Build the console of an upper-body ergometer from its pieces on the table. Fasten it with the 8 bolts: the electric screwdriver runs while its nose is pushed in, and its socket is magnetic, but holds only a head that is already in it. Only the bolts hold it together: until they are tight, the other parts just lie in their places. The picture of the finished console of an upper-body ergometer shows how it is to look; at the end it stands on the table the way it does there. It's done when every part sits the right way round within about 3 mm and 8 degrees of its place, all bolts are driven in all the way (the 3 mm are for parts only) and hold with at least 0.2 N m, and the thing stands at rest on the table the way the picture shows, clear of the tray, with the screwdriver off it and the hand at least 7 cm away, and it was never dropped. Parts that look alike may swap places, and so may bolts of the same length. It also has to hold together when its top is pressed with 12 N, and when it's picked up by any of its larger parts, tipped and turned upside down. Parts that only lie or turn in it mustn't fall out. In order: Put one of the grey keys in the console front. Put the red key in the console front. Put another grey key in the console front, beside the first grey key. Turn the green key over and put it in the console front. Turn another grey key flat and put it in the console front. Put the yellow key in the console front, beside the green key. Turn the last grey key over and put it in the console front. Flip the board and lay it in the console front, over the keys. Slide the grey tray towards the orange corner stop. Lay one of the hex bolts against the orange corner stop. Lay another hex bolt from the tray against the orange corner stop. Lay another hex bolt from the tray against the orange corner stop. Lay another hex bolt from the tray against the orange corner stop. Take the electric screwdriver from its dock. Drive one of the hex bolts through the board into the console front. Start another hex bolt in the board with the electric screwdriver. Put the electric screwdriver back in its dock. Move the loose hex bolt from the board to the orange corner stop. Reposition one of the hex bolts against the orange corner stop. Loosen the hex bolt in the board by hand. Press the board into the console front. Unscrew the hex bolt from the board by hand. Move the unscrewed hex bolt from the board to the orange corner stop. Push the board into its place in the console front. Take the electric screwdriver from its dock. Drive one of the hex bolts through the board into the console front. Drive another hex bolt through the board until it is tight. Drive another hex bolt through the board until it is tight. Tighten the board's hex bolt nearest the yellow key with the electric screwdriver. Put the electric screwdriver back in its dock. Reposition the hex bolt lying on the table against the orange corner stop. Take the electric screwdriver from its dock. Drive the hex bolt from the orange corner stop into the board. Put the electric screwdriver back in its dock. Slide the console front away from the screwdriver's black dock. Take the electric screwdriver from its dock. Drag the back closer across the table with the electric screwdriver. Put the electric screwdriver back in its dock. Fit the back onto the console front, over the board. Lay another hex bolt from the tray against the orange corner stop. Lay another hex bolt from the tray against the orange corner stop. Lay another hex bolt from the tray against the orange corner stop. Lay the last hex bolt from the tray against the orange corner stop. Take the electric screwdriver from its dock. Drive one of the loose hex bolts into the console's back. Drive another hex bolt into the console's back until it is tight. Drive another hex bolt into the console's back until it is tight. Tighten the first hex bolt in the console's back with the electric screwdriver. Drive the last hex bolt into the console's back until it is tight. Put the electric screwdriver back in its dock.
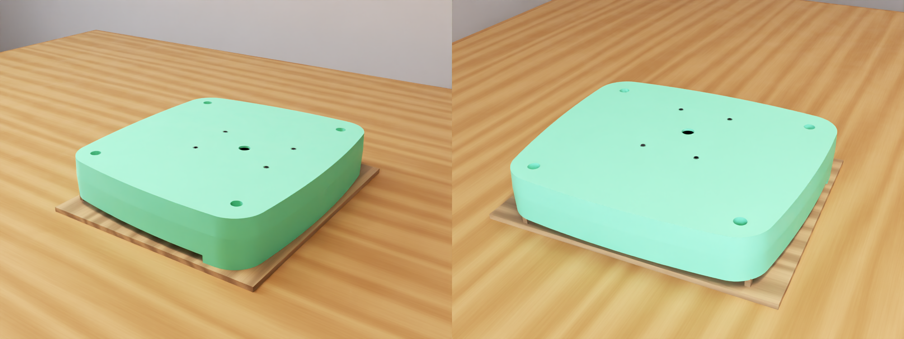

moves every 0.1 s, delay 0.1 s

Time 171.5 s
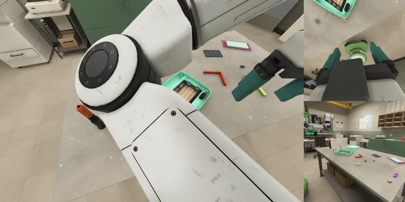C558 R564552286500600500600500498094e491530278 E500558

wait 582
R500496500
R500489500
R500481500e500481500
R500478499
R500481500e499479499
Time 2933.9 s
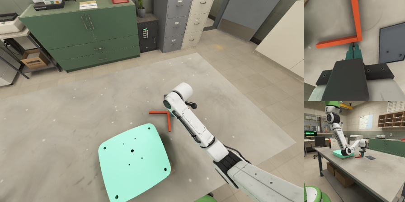C556 R537650328500600500500500600006e576610255 E480556

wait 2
R500500500
hold
R500502500
R500503500
R500504500
R500503500
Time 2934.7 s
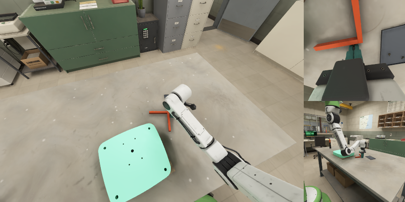C556 R537651328500600500500500600006e576610254 E480556

R500504500
R500500500
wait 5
R500500500500500500514
R500500500500500500504
hold
hold
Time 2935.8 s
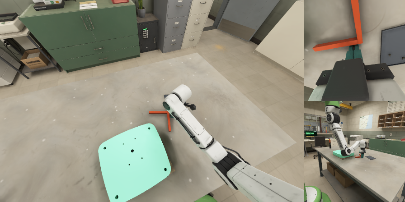C556 R537652328500600501500499600006e576610254 E480556

hold
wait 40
R500499499
R500494500
R500486500500500500520
R500477501
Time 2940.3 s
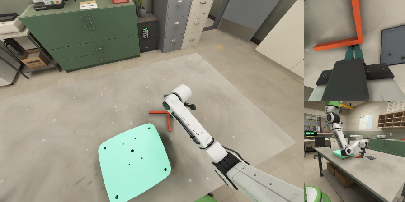C556 R537650328500600501500499600010e576609255 E480556

R499471501
R499470501e510492514
R500475500e521488517
R501486499
Re510495506
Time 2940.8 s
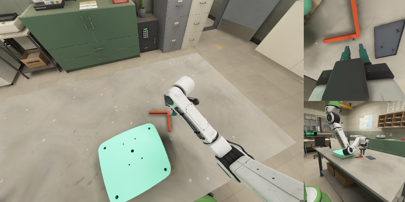C556 R530641326500600501502499600030e574610258 E480556

hold
hold
hold
R500499500
Re512493506
Re523486512
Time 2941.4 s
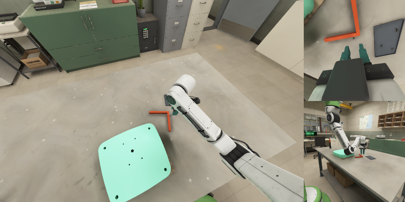C556 R537636328500600500500500600030e585604263 E480556

Re529482515
Re528480517
Re528477518
Re527474518
Re525472519
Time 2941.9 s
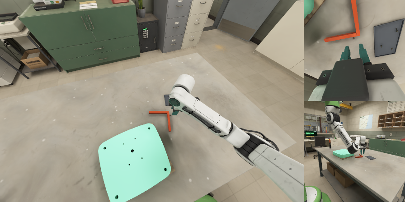C556 R537636328500600501500499600030e596596270 E480556

Re523470520
Re521468521
Re519466521
Re516465522
R500500500e513464522
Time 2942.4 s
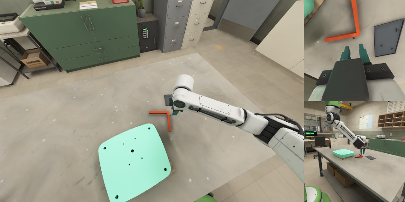C556 R530640325500600501502499600030e600584276 E480556

Re509470517
hold
hold
hold
hold
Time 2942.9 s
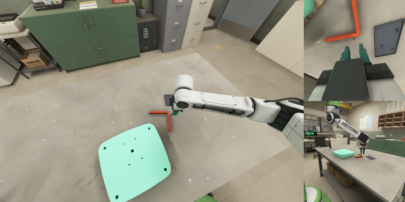C556 R529641325500600500502500600030e604573283 E480556

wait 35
R500500501
R503502509500497500500
R506506520500493500500
R510510532500489500500
R512512539500486500500
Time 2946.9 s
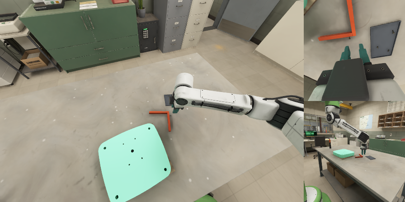C556 R532643333500600500493500600030e602571286 E480556

R513512541500485500500
R513510540500486500500
R510508532500489501500
R506505523501492501500
R503502512501496500500
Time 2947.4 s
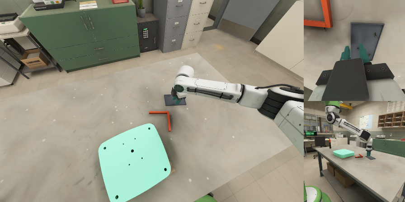C556 R537648350499600499472500596030e597567291 E480556

hold
R501500500
hold
hold
hold
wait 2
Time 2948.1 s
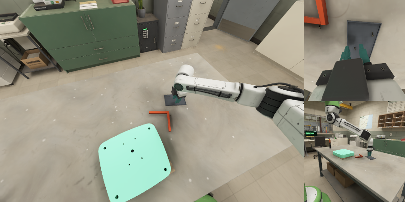C556 R538649352499600500470500595030e596567292 E480556

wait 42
R500500500500500500481
R501503500500499500500e500498502
R501508499
R501510499500499500500
R500509499
R501505500
